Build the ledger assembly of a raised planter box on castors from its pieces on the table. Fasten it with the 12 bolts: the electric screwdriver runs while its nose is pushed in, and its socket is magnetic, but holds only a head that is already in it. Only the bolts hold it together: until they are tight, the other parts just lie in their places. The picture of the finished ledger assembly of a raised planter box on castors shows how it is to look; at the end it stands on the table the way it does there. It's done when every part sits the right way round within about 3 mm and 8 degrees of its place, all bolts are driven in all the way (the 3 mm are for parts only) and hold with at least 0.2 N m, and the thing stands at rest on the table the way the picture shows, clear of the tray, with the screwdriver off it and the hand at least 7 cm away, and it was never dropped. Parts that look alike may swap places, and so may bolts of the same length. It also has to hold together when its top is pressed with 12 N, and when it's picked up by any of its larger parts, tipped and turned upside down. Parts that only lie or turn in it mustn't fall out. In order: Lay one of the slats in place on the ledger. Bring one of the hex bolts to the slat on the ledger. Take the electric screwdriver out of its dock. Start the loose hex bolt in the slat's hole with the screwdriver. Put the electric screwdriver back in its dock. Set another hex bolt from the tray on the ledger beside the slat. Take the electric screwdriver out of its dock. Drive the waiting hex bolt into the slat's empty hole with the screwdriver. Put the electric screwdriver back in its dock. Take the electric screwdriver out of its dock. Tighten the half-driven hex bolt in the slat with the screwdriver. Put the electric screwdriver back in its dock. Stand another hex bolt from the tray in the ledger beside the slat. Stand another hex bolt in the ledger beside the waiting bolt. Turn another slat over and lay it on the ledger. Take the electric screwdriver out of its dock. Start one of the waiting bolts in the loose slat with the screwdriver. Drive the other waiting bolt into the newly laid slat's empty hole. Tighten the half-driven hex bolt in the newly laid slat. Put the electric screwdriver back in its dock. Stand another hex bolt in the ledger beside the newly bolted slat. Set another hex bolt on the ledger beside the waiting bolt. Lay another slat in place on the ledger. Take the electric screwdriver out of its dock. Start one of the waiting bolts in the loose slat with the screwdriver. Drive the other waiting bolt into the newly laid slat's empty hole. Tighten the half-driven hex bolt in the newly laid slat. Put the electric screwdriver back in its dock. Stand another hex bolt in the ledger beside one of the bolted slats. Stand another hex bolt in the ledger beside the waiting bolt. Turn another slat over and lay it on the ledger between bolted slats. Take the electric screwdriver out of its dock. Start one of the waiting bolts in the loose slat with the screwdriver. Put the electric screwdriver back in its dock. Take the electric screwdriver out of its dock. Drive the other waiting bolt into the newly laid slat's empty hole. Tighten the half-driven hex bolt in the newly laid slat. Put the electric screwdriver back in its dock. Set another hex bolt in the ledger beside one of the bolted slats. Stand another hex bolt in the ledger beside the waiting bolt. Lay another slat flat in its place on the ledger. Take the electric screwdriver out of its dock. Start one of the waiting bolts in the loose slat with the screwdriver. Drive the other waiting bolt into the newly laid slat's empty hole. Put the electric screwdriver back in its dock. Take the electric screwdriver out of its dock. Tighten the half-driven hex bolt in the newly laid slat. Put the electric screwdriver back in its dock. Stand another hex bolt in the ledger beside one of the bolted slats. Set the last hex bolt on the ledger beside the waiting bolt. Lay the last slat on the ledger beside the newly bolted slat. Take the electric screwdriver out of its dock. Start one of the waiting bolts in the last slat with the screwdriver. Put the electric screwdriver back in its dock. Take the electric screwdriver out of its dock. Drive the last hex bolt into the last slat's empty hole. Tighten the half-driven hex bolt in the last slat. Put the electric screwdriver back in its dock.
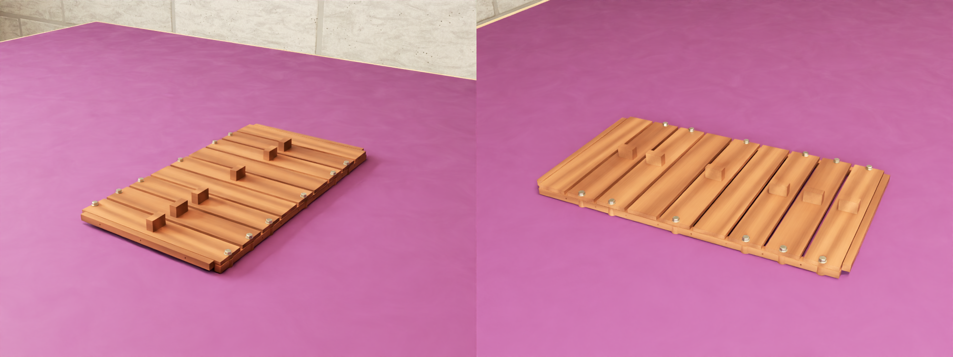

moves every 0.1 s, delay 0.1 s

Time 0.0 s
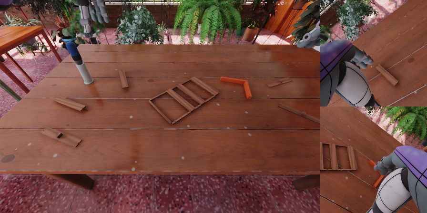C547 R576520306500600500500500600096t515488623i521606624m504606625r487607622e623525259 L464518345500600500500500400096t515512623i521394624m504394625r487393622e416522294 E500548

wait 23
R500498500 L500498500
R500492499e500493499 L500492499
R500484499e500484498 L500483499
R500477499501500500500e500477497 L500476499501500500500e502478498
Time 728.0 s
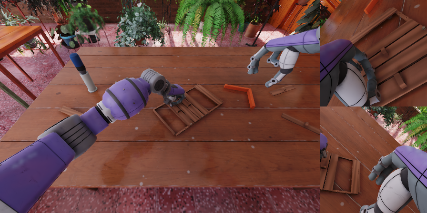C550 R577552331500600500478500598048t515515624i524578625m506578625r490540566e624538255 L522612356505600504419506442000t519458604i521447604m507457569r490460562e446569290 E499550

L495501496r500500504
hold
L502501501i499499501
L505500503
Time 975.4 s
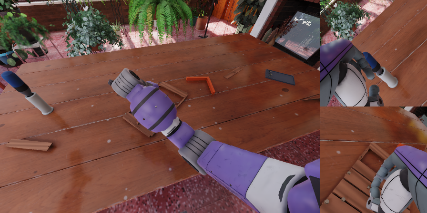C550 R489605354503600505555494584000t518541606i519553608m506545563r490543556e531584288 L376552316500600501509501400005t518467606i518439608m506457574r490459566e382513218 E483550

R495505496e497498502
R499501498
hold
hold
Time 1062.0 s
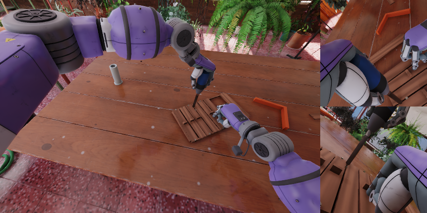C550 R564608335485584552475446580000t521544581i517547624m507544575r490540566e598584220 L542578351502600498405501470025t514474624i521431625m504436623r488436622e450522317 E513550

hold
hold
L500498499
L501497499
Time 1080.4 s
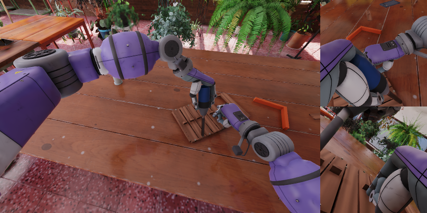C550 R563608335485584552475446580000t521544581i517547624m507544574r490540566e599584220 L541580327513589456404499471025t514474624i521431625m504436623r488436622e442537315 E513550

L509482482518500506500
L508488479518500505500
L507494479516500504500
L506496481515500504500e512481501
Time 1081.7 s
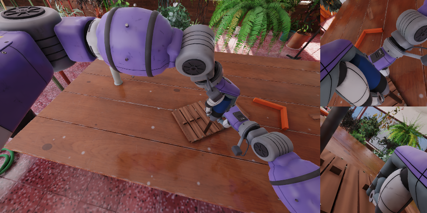C550 R564608335485584552475446580000t521544581i517547624m507544575r490540566e598584220 L546573314501600497404500470025t514474624i521431625m504436623r488436622e447521317 E513550

L490475503500498500500
L476473508500493501500e478482496
L465473512500489500500
L460473513500487500500
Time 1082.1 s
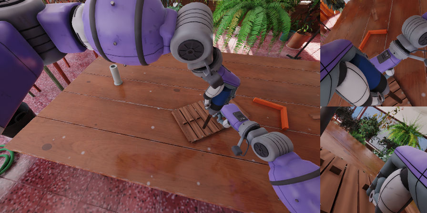C550 R563608335484584552475445580000t521544581i517547624m507544574r490540566e598584220 L543566315501600497405500468025t515474624i521431625m504436623r488436622e442516316 E513550

L459474514500487500500
L458478516499487501500e464488486
L458484518499487501500
L458491519500486500500
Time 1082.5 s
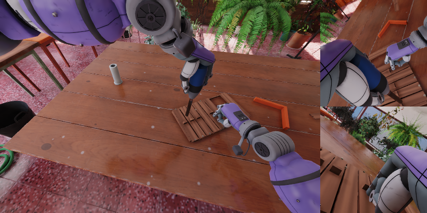C550 R564608335485584552475446580000t521544581i517547624m507544574r490540566e599584220 L523553322501600498414500448025t515474624i521431625m504436623r488436622e426511310 E513550

L457497521500485500500
L457498522500485500500
L456500523500485501500e471502481
L456500523499485501500
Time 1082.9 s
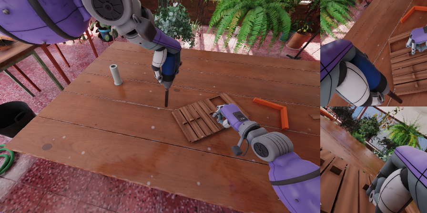C550 R564608335484584552475445580000t521544581i517547624m507544575r490540566e599584220 L505552331502600498427500431025t515474624i521431625m504436623r488436622e412512303 E513550

L458499525500486500500
L461500528500486500500
L464500532500486500500
L466499536500487500500
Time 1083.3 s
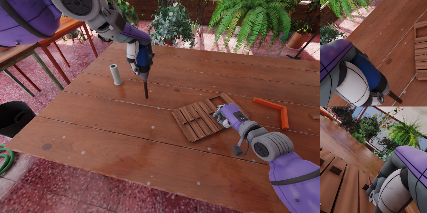C550 R564608335484584552475445580000t521544581i517547624m507544574r490540566e599584220 L487552341503600498444500417025t515474624i521431625m504436623r488436622e402514296 E513550

L467499539500487501500e497499496
Re500503500 L468498539500487501500
L468497540500487500500
L468496539501487500500
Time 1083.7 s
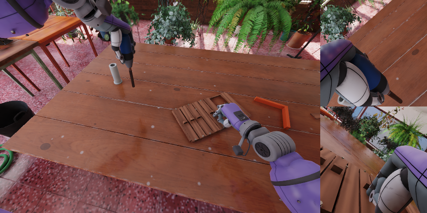C550 R563607335484584552475446580000t521544581i517547624m507544575r490540566e599584219 L474551355503600497459499409025t515473624i521431625m504436623r488436622e400513293 E513550

L468500539500487500500
L469498539501488500500
L470497539501488501500
L470495540501488501500
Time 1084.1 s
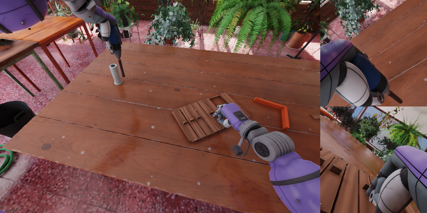C550 R564607335485584552475446580000t521544581i517547624m507544574r490540566e599584220 L459551374504600498479499402025t515473624i521431625m504436623r488436622e402514296 E513550

L472494539500488500500
L473494537500488500500t505471490
L477494533501490500500
L483495526501493501500
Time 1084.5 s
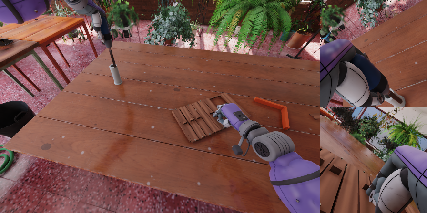C550 R564607335485584552475446580000t521544581i517547624m507544575r490540566e598584220 L445549391504600498497498400025t515473624i521431625m504436623r488436622e409513302 E513550

L490496516501495501500
L497498507
hold
hold
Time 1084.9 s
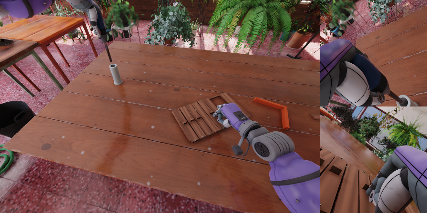C550 R563607335485584552475446580000t521544581i517547624m507544575r490540566e598584220 L440548399503600499505498400025t515473624i521431625m504436623r488436622e415513305 E513550

Lt504471489
hold
L500500500
L500502500
L500504500
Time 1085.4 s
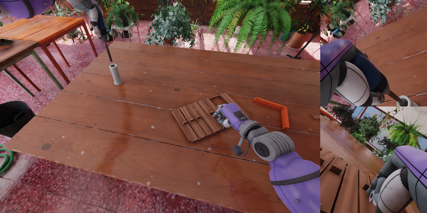C550 R564607335485584552475446580000t521544581i517547624m507544575r490540566e598584220 L440548399503600499505499400025t515473624i521431625m504436623r488436622e415513305 E513550

L500504501
L500504501
L500504500
L500504500
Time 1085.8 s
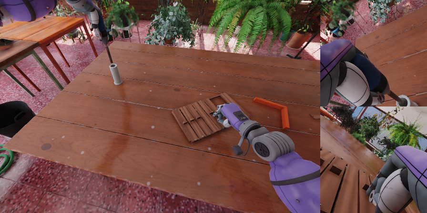C550 R564607335485584552475446580000t521544581i517547624m507544574r490540566e599584220 L440550399503600499505499400025t515473624i521431625m504436623r488436622e415514305 E513550

L500504500
L501504500
L500504499e498499499
L500504499t503471489
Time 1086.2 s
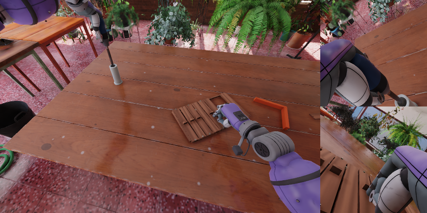C550 R564607335485584552475446580000t521544581i517547624m507544575r490540566e599584220 L440553399503600499505499400025t515473624i521431625m504436623r488436622e415515305 E513550

L500504499
L501505500
L500504500
L500504500
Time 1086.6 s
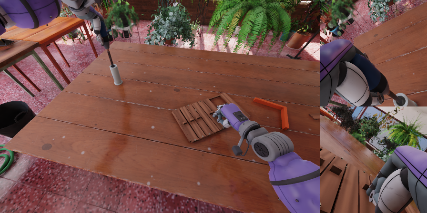C550 R564608335485584552475446580000t521544581i517547624m507544575r490540566e598584220 L440556399503600499505499400025t514473624i521431625m504436623r488436622e414516305 E513550

L500503500
L500502500
hold
hold
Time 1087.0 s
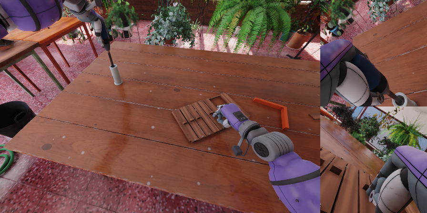C550 R564608335485584552475446580000t521544581i517547624m507544575r490540566e598584220 L440557399503600499504499400025t514473624i521431625m504436623r488436622e414516305 E513550

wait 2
L500501500
L500508500
L500516500
L500521500
